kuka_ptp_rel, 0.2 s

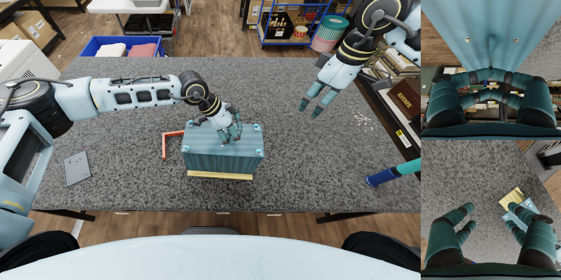R joints 90 64 -75 107 -86 103 89, 453 -291 1100, 1 0 -100, -70 71 -1, 56, tips 18 -36 131, 19 36 131, -19 36 131, -19 -36 131. L joints 83 25 -96 97 -81 48 63, 435 -90 984, -4 -60 -80, 100 -6 -1, 0, tips 19 6 109, 19 -6 109, -19 -6 109, -19 6 109. Torso joints 754. Base. Head 0 58. Camera 123 -2 1440, 53 0 -85, 0 -100 0

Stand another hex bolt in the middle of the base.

R: GRIP(55.8)
L: PTP_REL {A1 -6.17, A2 3.03, A3 3.15, A4 -0.05, A5 3.96, A6 -4.67, A7 -8.89}
